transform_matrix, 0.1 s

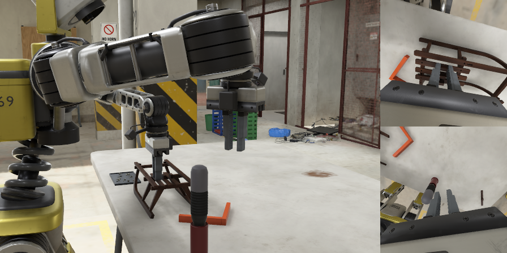R 380 -199 273, 0 0 -100, 64 -77 0, 17. L 315 206 103, 0 0 -100, 0 100 0, 17. Base. Camera 24 -956 447, 32 93 -16, 95 -32 0
right matrix: 0.766 0.642 0.002 0.380 0.642 -0.766 0.003 -0.199 0.003 -0.001 -1.000 0.273; gripper: 0.017
left matrix: -1.000 0.004 0.005 0.315 0.004 1.000 -0.001 0.206 -0.005 -0.001 -1.000 0.103; gripper: 0.017
base: 0.000 0.000 0.000

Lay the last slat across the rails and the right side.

right matrix: 0.766 0.642 0.001 0.380 0.642 -0.766 0.003 -0.198 0.003 -0.002 -1.000 0.272
left matrix: -1.000 0.004 0.005 0.315 0.004 1.000 0.000 0.206 -0.005 0.000 -1.000 0.102; gripper: 0.031
